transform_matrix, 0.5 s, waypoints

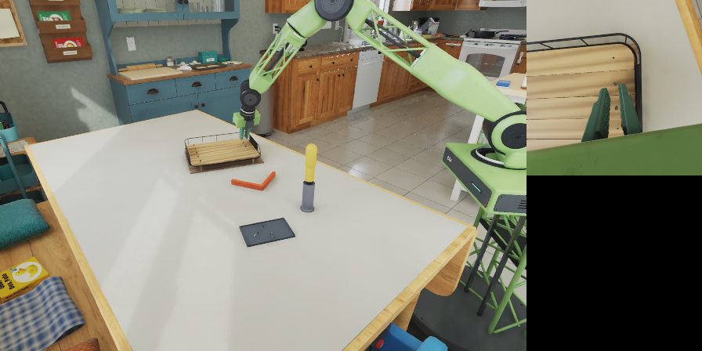R 980 -330 64, 20 -29 -94, -82 -58 1, 16. Base. Camera 725 1042 600, 10 -88 -47, -99 -12 -1
matrix: 0.544 -0.816 0.199 0.980 -0.761 -0.579 -0.293 -0.330 0.353 0.008 -0.935 0.064; gripper: 0.016
base: 0.000 0.000 0.000

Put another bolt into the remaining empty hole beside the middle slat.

matrix: 0.527 -0.848 0.061 0.949 -0.832 -0.529 -0.167 -0.241 0.173 0.037 -0.984 0.097; gripper: 0.019
